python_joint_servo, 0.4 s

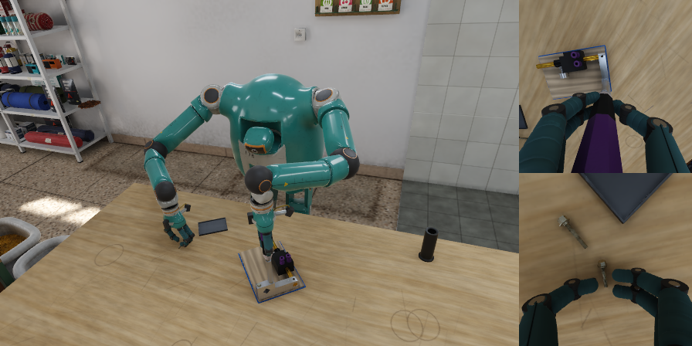R joints 51 48 -48 94 63 -88 -34, 464 -217 16, 1 4 -100, 15 99 4, 17, tips 0 -18 129, 12 16 131, -12 16 131. L joints 79 40 -44 70 71 -107 -111, 567 190 205, -2 1 -100, 87 50 -2, 16, tips 0 16 145, 12 -16 146, -12 -19 146. Torso joints 477. Base. Camera 1220 502 906, -77 -37 -53, -38 92 -9
right.servo_j([0.895, 0.832, -0.833, 1.641, 1.096, -1.539, -0.593])
right.gripper.move(0.017)
right.move_thumb(0.000, -0.018, 0.129)
right.move_index(0.012, 0.016, 0.131)
right.move_middle(-0.012, 0.016, 0.131)
left.servo_j([1.376, 0.698, -0.769, 1.222, 1.242, -1.864, -1.931])
left.gripper.move(0.016)
left.move_thumb(0.000, 0.016, 0.145)
left.move_index(0.012, -0.016, 0.146)
left.move_middle(-0.012, -0.019, 0.146)
torso.move(0.477)
base.move(0.000, 0.000, 0.000)

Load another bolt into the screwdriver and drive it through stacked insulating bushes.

right.servo_j([0.898, 0.833, -0.832, 1.643, 1.097, -1.540, -0.592])
right.move_thumb(0.000, -0.017, 0.129)
left.servo_j([1.371, 0.697, -0.772, 1.223, 1.240, -1.860, -1.931])
left.gripper.move(0.001)
left.move_thumb(0.000, -0.013, 0.128)
left.move_index(0.012, 0.009, 0.135)
left.move_middle(-0.012, 0.005, 0.136)
